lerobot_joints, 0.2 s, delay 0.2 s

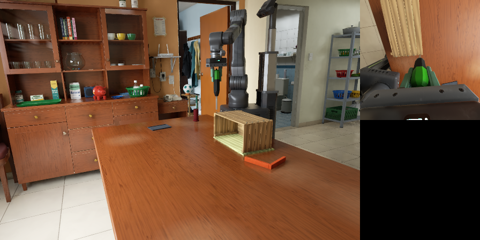R joints -62 17 90 1 73 -43, 304 334 1113, -1 0 -100, 97 26 -1, 33. Torso joints 483. Base. Camera 626 1699 1210, -7 -97 -23, -100 8 -3
{"j1.pos": -62.5, "j2.pos": 17.1, "j3.pos": 89.7, "j4.pos": 0.6, "j5.pos": 73.2, "j6.pos": -42.5, "grip.pos": 30, "t1.pos": 483.5, "forward.pos": 0.0, "left.pos": 0.0, "turn_left.pos": 0.0}

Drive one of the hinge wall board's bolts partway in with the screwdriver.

{"j1.pos": -62.4, "j2.pos": 17.4, "j3.pos": 91.2, "j4.pos": 0.6, "j5.pos": 71.5, "j6.pos": -42.6, "grip.pos": 0, "t1.pos": 483.6, "forward.pos": -0.1, "left.pos": 0.1, "turn_left.pos": 0.0}
